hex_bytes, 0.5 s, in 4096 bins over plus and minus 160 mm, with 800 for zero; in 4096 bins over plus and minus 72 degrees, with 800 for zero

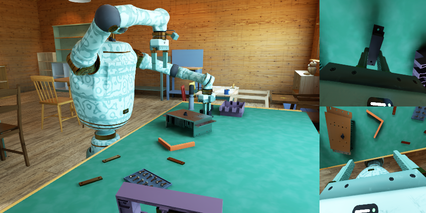R 0 72 1113, 0 100 0, -41 0 -91, 110. L 299 394 1466, 1 100 1, 80 -1 59, 23. Base. Camera 445, 0 23 97, 100 1 0

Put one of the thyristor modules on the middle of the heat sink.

8008008008008008000006AB4C44D280F7FD7E4FFF800800800
